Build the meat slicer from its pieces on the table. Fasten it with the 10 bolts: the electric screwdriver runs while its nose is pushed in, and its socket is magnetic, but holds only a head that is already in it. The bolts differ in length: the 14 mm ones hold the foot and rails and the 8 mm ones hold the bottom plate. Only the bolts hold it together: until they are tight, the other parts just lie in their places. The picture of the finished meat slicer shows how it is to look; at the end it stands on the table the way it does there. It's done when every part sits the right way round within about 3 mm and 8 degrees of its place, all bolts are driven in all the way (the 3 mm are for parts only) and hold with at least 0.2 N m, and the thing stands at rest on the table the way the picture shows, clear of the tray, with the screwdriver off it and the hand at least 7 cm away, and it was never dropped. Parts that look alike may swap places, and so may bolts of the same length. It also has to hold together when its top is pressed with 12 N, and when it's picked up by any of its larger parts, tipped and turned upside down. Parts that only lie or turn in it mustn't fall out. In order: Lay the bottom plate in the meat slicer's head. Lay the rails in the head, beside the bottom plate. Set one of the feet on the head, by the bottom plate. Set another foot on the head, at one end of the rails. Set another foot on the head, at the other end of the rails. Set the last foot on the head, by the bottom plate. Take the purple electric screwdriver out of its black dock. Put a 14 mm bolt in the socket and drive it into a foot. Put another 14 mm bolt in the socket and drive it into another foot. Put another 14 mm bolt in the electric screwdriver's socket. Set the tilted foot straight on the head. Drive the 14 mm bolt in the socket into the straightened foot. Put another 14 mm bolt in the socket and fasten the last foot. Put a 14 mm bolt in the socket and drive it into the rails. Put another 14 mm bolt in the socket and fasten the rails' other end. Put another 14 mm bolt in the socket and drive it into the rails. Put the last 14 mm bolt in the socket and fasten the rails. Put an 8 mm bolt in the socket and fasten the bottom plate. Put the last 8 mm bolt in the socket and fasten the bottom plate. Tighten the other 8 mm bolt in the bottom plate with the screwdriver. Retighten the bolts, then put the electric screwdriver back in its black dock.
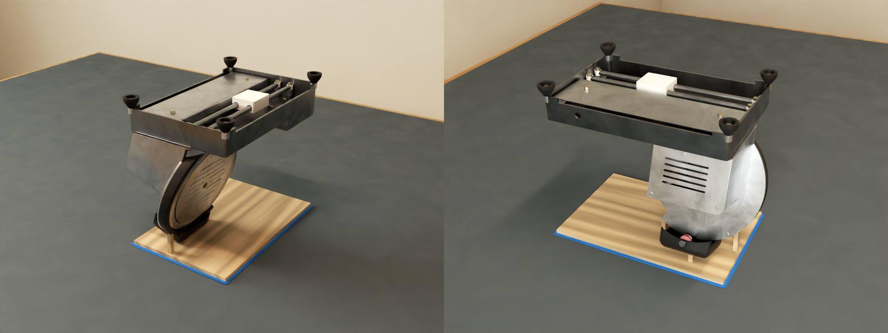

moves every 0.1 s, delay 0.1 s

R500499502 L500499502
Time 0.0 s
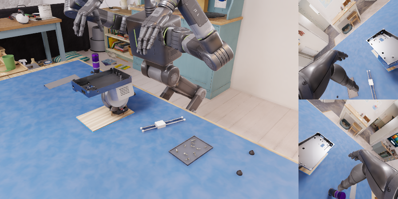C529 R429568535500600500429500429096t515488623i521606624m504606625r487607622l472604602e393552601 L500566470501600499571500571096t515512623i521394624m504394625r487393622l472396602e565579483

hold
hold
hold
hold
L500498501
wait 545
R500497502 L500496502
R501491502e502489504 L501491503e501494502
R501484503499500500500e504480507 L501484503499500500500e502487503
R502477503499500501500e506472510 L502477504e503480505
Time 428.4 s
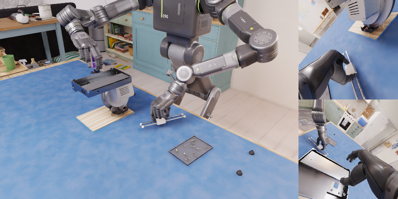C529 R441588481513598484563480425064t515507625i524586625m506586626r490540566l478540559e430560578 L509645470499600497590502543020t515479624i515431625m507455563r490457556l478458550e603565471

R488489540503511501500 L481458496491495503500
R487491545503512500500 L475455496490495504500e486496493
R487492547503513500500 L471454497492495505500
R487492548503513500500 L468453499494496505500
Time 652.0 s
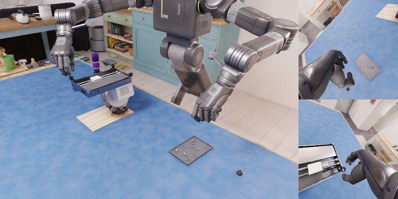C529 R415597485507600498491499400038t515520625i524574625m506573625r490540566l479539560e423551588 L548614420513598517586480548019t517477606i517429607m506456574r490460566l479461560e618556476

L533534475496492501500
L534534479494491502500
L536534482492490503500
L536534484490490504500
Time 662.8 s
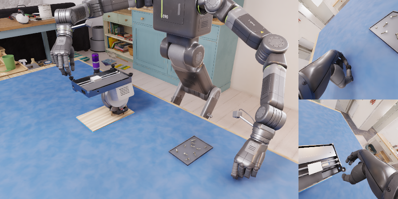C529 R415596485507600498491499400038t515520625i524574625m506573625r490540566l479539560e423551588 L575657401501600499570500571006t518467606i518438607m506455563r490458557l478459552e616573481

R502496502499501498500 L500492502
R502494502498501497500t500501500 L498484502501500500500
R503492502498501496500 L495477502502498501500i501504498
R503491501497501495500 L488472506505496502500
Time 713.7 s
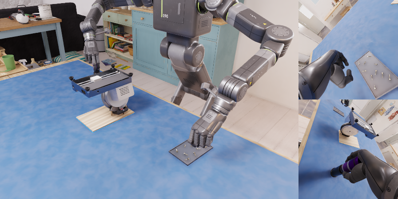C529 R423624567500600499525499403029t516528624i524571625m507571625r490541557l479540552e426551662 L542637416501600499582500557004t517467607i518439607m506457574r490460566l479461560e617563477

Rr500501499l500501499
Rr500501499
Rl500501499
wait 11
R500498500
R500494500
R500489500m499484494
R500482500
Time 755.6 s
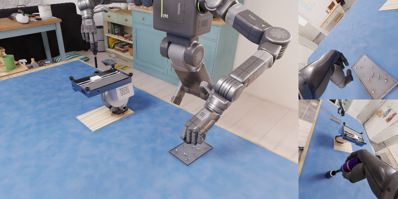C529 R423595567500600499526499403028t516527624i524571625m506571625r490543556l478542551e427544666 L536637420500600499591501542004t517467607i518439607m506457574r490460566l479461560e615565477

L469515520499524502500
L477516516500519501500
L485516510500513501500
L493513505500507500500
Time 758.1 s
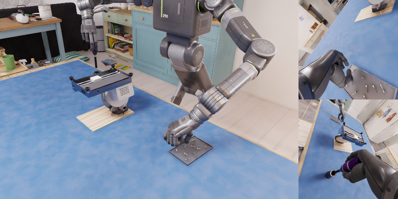C529 R423595567500600499526499403029t516527624i524571625m506571625r490543556l478542551e427544666 L524646428497600499600503509004t517467607i518439607m506457574r490460566l479461560e603576477

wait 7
Rt503531488
hold
hold
hold
hold
hold
Rt504531488
hold
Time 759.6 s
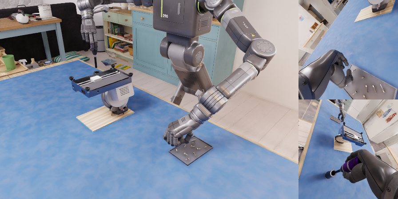C529 R423595567500600499526499403028t515527624i524571625m506571625r490543556l478542551e427544666 L524646428497600499600503509004t517467607i518439607m506457574r490460566l479461560e603576477

hold
Rt503531488
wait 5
L500501500
L501505500
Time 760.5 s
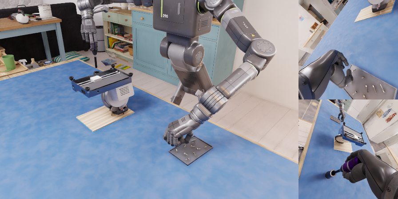C529 R423595567500600499526499403028t516527624i524571625m506571625r490543556l478542551e427544666 L524646428497600499600503509004t517467607i518439607m506457574r490460566l479461560e603576477

L501508500
Rt502531488 L501511500
L501512500
L501513500499500501500
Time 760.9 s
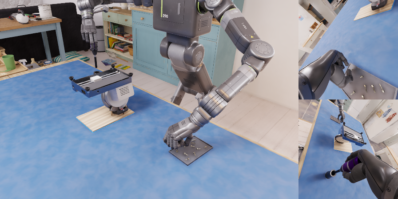C529 R423595567500600499526499403029t516527624i524571625m506571625r490543556l478542551e427544666 L524650428497600499600503509004t517467607i518439607m506457574r490460566l479461560e602578477

L501511500
L501509501
L500507501
L500506500
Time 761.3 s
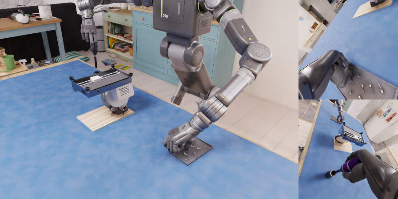C529 R423595567500600499526499403028t516527624i524571625m506571625r490543556l478542551e427544666 L524655428496600498599504509004t517467607i518439607m506457574r490460566l479461560e601581478

L500504500
L501503500
L501504500i500499501
hold
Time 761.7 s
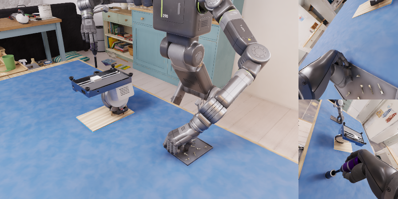C529 R423595567500600499526499403028t516527624i524571625m506571625r490543556l478542551e427544666 L524656428496600498599504509003t517467606i518440607m506457574r490460566l479461560e600582478

hold
Lt500499500i500500501
Lt500497499i500502500m500500499r500499499l500500499
Lt500495498i500504499m500500497r500500497l501500497
Lt500495497i500504498
Rm499484494 Li501504499m500500497r500500497l501500497
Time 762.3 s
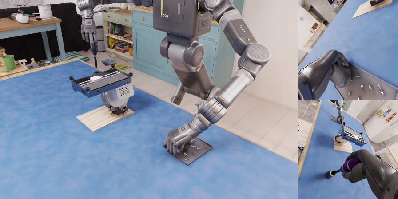C529 R423595567500600499526499403028t516527624i524571625m506571625r490543556l478542551e427544666 L524656428495600498599505509000t518464605i519441607m506457573r490460565l479461558e600582478

Lt500498499m500500497r500500497l500500497
L501500500500500500500m500500497r500500497
Lt500499501i500503500m500500497r500500497l500500498
L501500500t500498500m500500497r500500497l500499498
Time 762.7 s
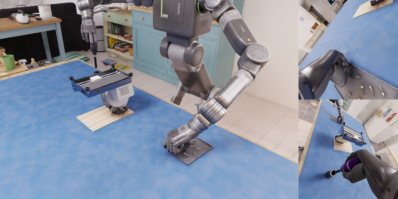C529 R423595567500600499526499403028t516527624i523571625m505571625r490543556l478542551e427544666 L523656427495600498599505509000t518461603i519444606m506457569r490460561l479461555e600582478

Li500503499m500500497l500499498
Lt500497499m500500497r500499498l500499498
Lt500502502i500499502
Lt500503502i500498502m500499502r499498501l500499501
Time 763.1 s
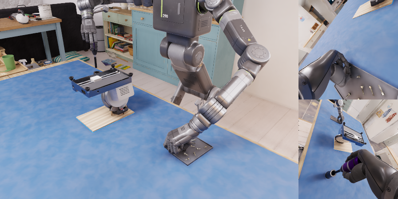C529 R423595567500600499526499403028t516527624i523571625m505571625r490543556l478542551e427544666 L523656428495600498599505509000t518460604i519445606m507457565r490460558l479460552e600582478

Lm500500505r499500504l500500504
Lt500499501i500501501m500500510r500501508l500501508
Lt500496501i500504501r500501507
Rm501485494
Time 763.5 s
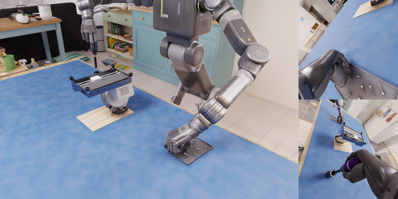C529 R423595567500600499526499403028t516527624i523571625m505571625r490543556l478542551e427544666 L524656427495600498599505509000t518462606i519445607m507457570r490460562l479460556e600582478

Lt500500499i500501500
Lt500498498i500503498m500500499l500500499
Rt502531488 Lt501496497i501504497m500500497r500500497l500500497
hold
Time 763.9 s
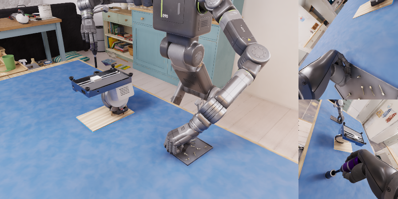C529 R423595567500600499526499403028t516527624i524571625m506571625r490543556l478542551e427544666 L523656427495600498599505509000t518460606i519446608m507457574r490460566l478461560e600582478

Lt501495498i501505498m500500497r500500497l501500497
Lt500496498m500500497r500500497l501499498
Lm500500497l501499498
Lm500500497r500500497l500500498
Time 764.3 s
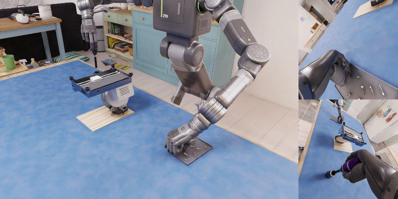C529 R423595567500600499526499403028t516527624i524571625m506571625r490543556l478542551e427544666 L523656427495600498599505509000t518459606i519447608m507457570r490460562l479460556e600582478

Lm500500497r500499497l500500498
Lm500500497l500500498
L502500501i500504497m500500497r500499498l500499498
L503498501500500499500t500497499i500504498m500499498r500499498
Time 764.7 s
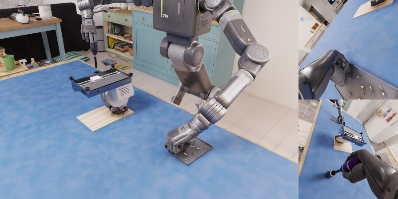C529 R423595567500600499526499403028t516527624i524571625m506571625r490543556l478542551e427544666 L523656427495600498599505509000t518459606i519447608m507457566r490459559l479460553e600582478

L503495500501500498500i501503498
L502489500r500499500
L501483500m500500501
L501483501l500500501
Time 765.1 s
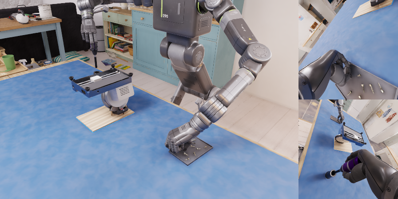C529 R423595567500600499526499403028t516527624i524571625m506571625r490543556l478542551e427544666 L524654427497600499599503509000t518459606i519447608m507456564r490458557l478459552e601580478

L500485500r500500501
L500490501m500500501
hold
hold
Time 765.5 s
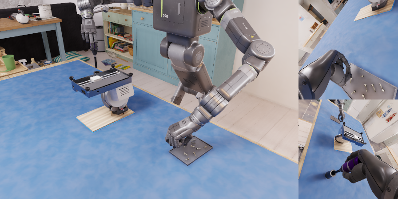C529 R423595567500600499526499403028t516527624i524571625m506571625r490543556l478542551e427544666 L524648428497600499600503509000t518459606i519447608m507456565r490458558l478459553e603578477

Lt500498499m500500501
hold
Lr500500501l501501501
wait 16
R502497498 L499498501498500499500
